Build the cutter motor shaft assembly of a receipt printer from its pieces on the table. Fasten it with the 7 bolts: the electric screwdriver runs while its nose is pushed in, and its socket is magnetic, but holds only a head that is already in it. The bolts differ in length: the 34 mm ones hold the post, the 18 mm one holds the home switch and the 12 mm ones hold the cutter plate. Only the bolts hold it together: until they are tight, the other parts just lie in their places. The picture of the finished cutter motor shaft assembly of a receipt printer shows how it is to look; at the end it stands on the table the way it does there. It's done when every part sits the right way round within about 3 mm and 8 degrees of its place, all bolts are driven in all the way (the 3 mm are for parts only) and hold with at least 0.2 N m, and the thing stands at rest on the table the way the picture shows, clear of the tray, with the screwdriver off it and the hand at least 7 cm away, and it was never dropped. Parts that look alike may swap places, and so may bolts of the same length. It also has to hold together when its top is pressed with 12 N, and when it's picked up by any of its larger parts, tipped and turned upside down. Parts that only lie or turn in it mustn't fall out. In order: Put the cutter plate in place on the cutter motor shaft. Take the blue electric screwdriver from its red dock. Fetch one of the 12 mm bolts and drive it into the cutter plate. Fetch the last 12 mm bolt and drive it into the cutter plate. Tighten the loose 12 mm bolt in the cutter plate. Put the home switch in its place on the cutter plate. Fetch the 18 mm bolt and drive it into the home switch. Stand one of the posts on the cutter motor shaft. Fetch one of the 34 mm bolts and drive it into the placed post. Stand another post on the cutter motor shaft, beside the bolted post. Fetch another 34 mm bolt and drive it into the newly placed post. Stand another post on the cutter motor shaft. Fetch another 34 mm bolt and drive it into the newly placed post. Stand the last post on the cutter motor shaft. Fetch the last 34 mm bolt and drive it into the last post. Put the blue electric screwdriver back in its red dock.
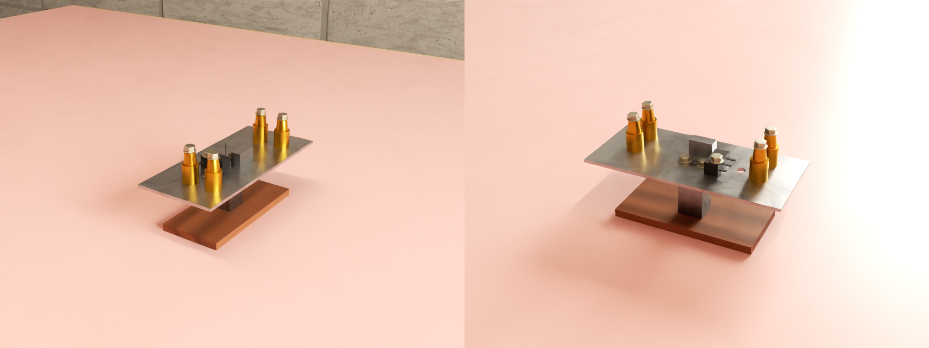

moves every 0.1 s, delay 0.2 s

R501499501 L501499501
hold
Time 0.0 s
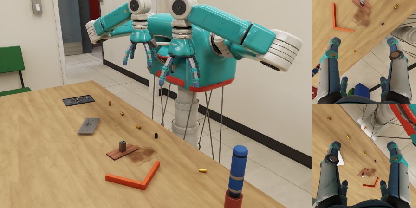C522 R482569535500600501556501417126t500427623i572500623m500572623r428500623e433545579 L517565464500600500445500583126t500573623i573500623m500427623r427500623e580538441

L501498500
R500498500
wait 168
B500500499
R500498502 L498498501 B500500494
R499498504500501500500 L494498502500501500500 B500500485
R496499506500503500500 L489498503500503500500 B500500475
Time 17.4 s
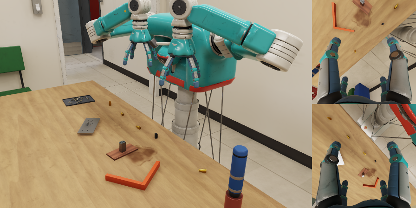C522 R482568535500600501556501417126t500427623i572500623m500572623r428500623e433545579 L516565464500600500445500583126t500573623i573500623m500427623r427500623e580538441

R495499508500504500500 L486499505500504500500 B500499468
R495499508500504500500 L486499505500504500500 B500498461
R495499508500503500500 L486499505500503500500 B500497455
R495498509500503500500 L487499506500503500500 B500496449
R495498509500503500500 L488498508500503500500 B500494443
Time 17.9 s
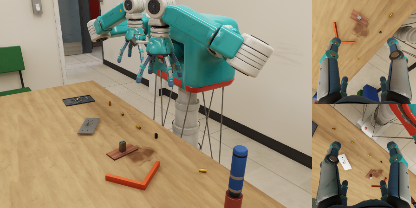C522 R476568544500600501541501409126t500427623i572500623m500572623r428500623e431546590 L498565468500600500459500591126t500573623i573500623m500427623r427500623e559541436

R496499510500503500500 L488498509500503500500 B500492437
R497499510500503500500e495498510 L489499509500503500500 B500490433
R498498510500502500500 L491498509 B500488428
R498498510500502500500 L493498509500502501500 B500486425
R499499510500502500500 L493498510500502501500 B501483421
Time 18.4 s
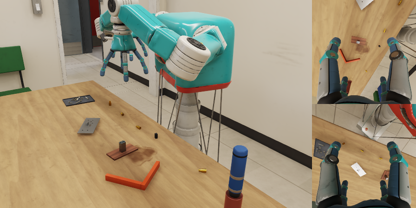C522 R468568562500600501514501401126t500427623i572500623m500572623r428500623e434546616 L468565483501600500487500599126t500573623i573500623m500427623r427500623e518542436

R499499509500502500500 L494499510500502500500 B503481418
R499499509 L496499510 B504478419
R500499506 L499499507 B504476424
R501498503500499500500 L504498502 B504473429
R501498501500498500500 L506498499500498500500 B503470434
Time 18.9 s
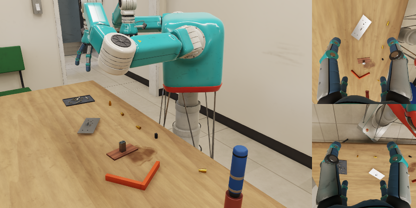C522 R466569587501600500479501402126t500427623i572500623m500572623r428500623e450547648 L439565512500600500521500598126t500573623i573500623m500427623r427500623e469543450

R501498502 L505499499 B503468433
R501498503 L504499502 B503465435
R501499504500499500500 L503499503500499500500 B503463441
R501499501500498500500 L505498499500498501500 B502460449
R500499498501497500500 L506498494500497501500 B502457458
